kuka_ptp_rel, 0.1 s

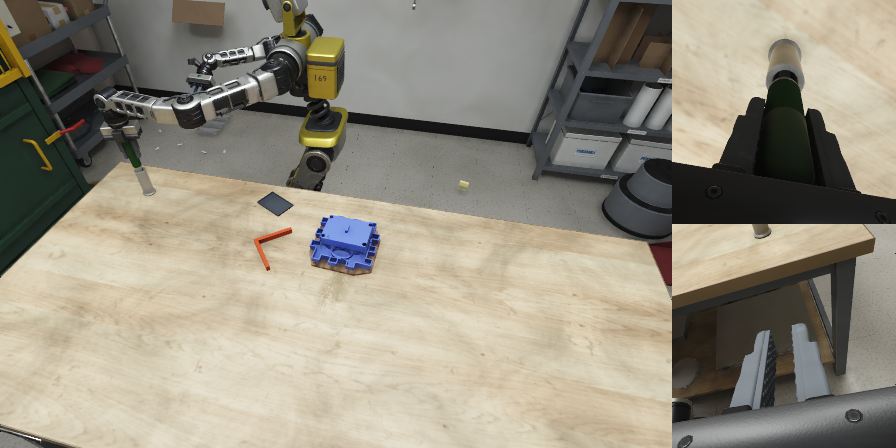R joints 53 31 -59 72 -63 56 -72, 537 -38 149, 9 89 -45, 100 -10 0, 14. L joints 83 51 -81 60 -96 91 -64, 540 418 177, 0 1 -100, -96 -30 0, 30. Torso joints 415. Base. Camera -389 1404 983, 14 -69 -71, -98 -20 0

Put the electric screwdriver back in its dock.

L: PTP_REL {A1 -0.05, A2 0.00, A3 -0.03, A4 -0.02, A5 -0.01, A6 -0.06, A7 -0.01}
L: GRIP(0.3)
